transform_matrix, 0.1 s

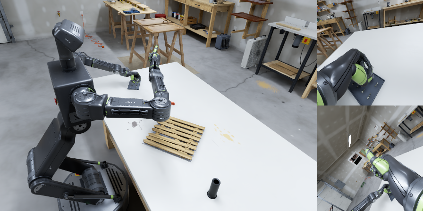R 488 106 435, -26 96 10, 96 25 12, 0, tips 67 94 79, 22 44 75, 5 40 71, -11 38 69, -29 45 75. L 572 430 41, 35 -37 -86, -90 -40 -19, 0, tips 17 -39 106, 19 -52 108, 7 -44 69, -10 -41 62, -22 -40 55. Base. Camera -55 -1000 942, 41 70 -59, 88 -48 4
right matrix: -0.087 0.962 -0.258 0.488 -0.128 0.246 0.961 0.106 0.988 0.117 0.101 0.435; gripper: 0.000; thumb: 0.067 0.094 0.079; index: 0.022 0.044 0.075; middle: 0.005 0.040 0.071; ring: -0.011 0.038 0.069; little: -0.029 0.045 0.075
left matrix: 0.276 -0.896 0.348 0.572 -0.837 -0.402 -0.372 0.430 0.473 -0.188 -0.861 0.041; gripper: 0.000; thumb: 0.017 -0.039 0.106; index: 0.019 -0.052 0.108; middle: 0.007 -0.044 0.069; ring: -0.010 -0.041 0.062; little: -0.022 -0.040 0.055
base: 0.000 0.000 0.000

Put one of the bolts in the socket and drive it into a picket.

right matrix: -0.090 0.962 -0.258 0.488 -0.124 0.246 0.961 0.106 0.988 0.118 0.097 0.435; thumb: 0.065 0.095 0.079; index: 0.022 0.044 0.072; middle: 0.005 0.041 0.067; ring: -0.011 0.039 0.067; little: -0.029 0.045 0.074
left matrix: 0.170 -0.904 0.392 0.569 -0.790 -0.363 -0.494 0.406 0.589 -0.226 -0.776 0.049; thumb: 0.017 -0.041 0.105; index: 0.019 -0.051 0.108
